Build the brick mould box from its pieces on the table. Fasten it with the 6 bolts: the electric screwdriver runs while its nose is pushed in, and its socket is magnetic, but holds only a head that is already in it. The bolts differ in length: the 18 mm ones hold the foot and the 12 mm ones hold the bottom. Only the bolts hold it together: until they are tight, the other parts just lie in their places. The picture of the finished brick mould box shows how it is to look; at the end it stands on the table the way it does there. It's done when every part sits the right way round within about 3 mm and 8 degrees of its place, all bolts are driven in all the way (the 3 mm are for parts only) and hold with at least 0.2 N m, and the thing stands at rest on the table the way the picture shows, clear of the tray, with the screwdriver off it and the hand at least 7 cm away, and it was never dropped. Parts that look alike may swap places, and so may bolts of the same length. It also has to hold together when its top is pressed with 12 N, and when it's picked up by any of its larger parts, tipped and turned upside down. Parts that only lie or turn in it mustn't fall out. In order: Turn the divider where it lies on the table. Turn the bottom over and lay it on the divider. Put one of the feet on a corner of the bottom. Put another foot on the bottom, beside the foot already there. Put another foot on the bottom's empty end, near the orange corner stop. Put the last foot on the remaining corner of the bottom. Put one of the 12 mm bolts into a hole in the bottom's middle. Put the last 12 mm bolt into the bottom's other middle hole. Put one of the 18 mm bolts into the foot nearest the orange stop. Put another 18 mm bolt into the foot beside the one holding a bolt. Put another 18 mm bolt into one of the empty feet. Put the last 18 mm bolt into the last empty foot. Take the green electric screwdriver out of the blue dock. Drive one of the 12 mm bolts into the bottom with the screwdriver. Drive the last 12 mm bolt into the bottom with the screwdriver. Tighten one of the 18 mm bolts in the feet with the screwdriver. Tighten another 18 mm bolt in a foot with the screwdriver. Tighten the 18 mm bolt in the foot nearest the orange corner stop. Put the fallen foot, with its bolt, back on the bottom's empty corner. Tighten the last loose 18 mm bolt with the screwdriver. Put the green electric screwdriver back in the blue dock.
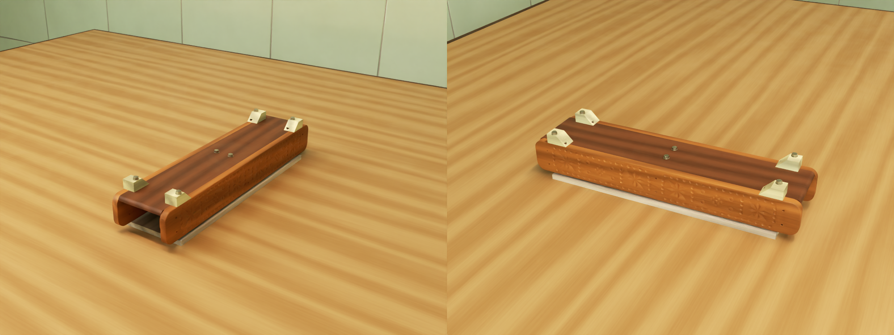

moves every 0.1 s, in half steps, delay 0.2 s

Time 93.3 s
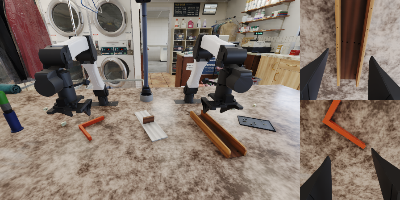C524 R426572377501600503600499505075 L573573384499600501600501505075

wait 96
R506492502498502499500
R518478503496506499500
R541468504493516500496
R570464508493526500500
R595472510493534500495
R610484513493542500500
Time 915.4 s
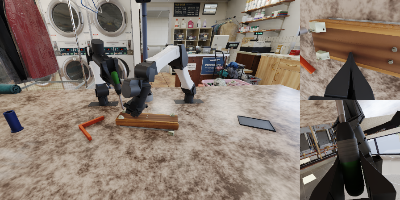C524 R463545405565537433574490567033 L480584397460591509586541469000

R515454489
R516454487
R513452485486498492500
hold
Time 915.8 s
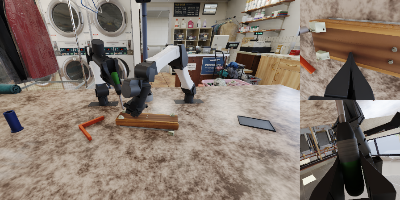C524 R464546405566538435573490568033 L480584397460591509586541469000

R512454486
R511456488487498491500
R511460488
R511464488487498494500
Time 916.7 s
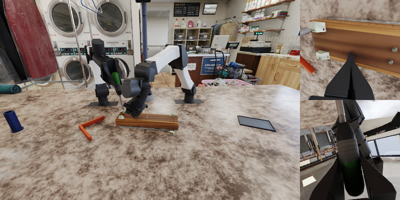C524 R464546404566539435573490568033 L480584397460591509586541469000

R510478492
R512478494
hold
hold
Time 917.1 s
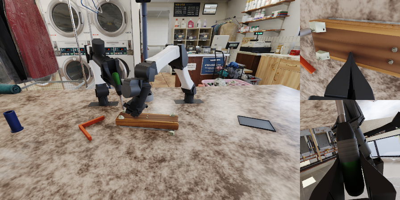C524 R465546404566540436573489568033 L480584397460591509586541469000

R509478494493498495500
hold
hold
hold
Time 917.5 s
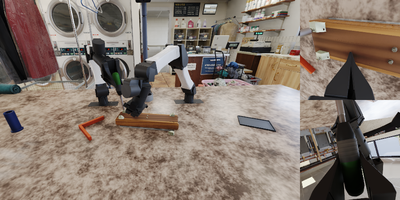C524 R465546404566540436573490568033 L480584397460591509586541469000

hold
hold
hold
hold
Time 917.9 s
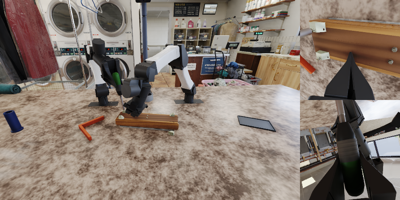C524 R465546404566540436573490568033 L480584397460591509586541469000

hold
hold
hold
hold
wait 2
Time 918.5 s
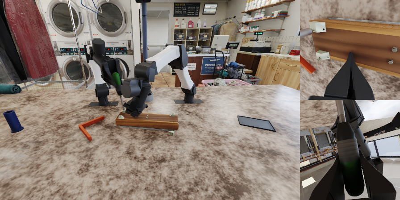C524 R465546404566540436573490568033 L480584397460591509586541469000

hold
hold
hold
hold
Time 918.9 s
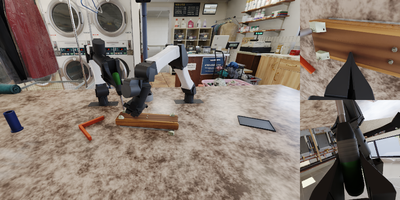C524 R465546404566540436573490568033 L480584397460591509586541469000

hold
hold
hold
hold
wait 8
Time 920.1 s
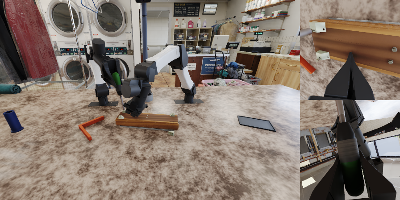C524 R465546404566540436573490568033 L480584397460591509586541469000

hold
hold
hold
hold
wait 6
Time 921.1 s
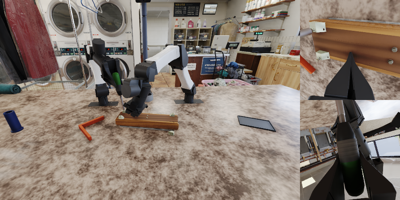C524 R465546404566540436573490568033 L480584397460591509586541469000

hold
hold
hold
hold
hold
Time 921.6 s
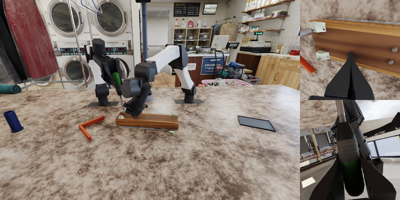C524 R465546404566540436573490568033 L480584397460591509586541469000

hold
R508476496493498495500
hold
hold
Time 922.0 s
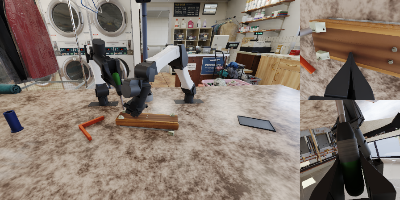C524 R465546404566540436573490568033 L480584397460591509586541469000

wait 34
R507478497492498494500
R507480505490500493500
R509482509488502496500
R513484509489500502500
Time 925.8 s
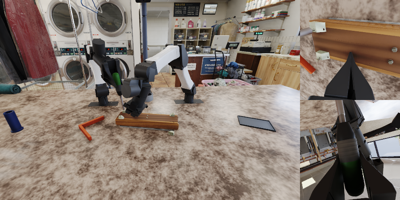C524 R465546404565540436573490568033 L480584397460591509586541469000

R518486505493498507500
R524488504496498509500
R527488504498498510500
R524490504498498510500
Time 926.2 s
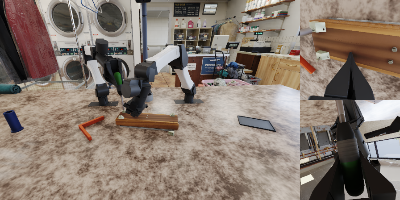C524 R467546405563541434574496568033 L480584397460591509586541469000

R519492504499498509500
R517494504500498507500
R514494505
hold
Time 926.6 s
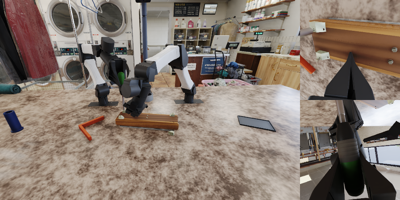C524 R470546405559545433574502567033 L480584397460591509586541469000

hold
hold
hold
hold
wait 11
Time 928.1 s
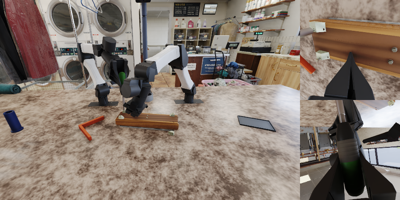C524 R470546405559546433574504567033 L480584397460591509586541469000

hold
hold
hold
hold
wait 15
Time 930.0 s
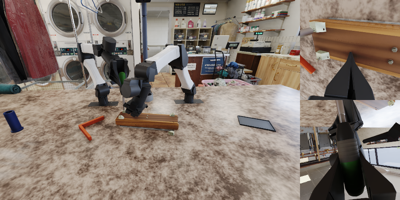C524 R470546405559546433574504567033 L480584397460591509586541469000

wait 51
R506492502
R505482496496500495500
R504474491493502493500
R501498498501502498500
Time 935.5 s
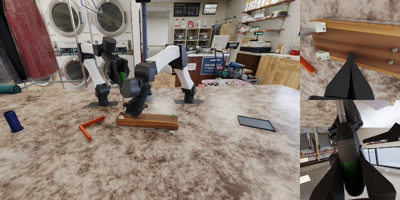C524 R470546405558546433574504567033 L480584397460591509586541469000

R496532512511500508500
R488560521521500515500
R479586530528500522500
R474590531532502525500
R472588529
R472586529530502523500
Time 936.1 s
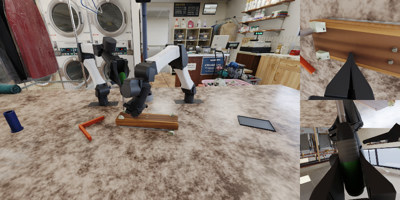C524 R471548405558548434574504567033 L480584397460591509586541469000

hold
hold
hold
hold
